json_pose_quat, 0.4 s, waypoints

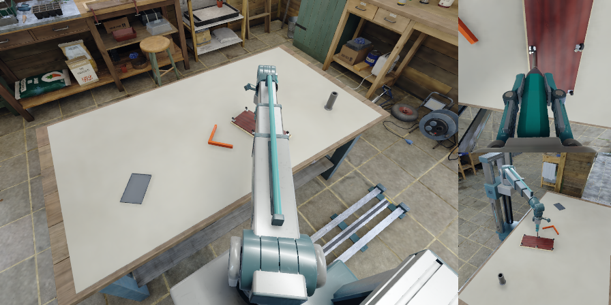R 617 -430 145, -1 2 -100, 25 -97 -2, 28. Base. Camera 18 130 902, 51 -33 -79, -54 -84 0
{"arm": {"position": [0.617, -0.430, 0.145], "rotation": [0.011, -0.992, -0.128, 0.003], "gripper": 0.028}, "base": [0.000, 0.000, 0.000]}

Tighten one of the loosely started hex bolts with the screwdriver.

{"arm": {"position": [0.618, -0.429, 0.132], "gripper": 0.000}}
